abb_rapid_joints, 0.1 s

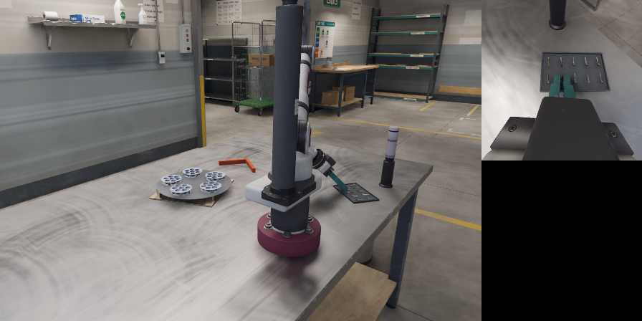R joints 63 49 126 -119 51 160, 19 -395 18, -48 -53 -71, -74 67 0, 6. Camera -425 704 510, 61 -72 -33, -77 -64 -1
MoveAbsJ [63.3,48.8,126.2,-119.4,50.7,160.1], vmax, fine, tool0;
g_MoveTo 6.0;

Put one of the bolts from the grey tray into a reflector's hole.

MoveAbsJ [63.3,48.5,126.3,-119.2,50.6,159.9], vmax, fine, tool0;
g_MoveTo 3.3;
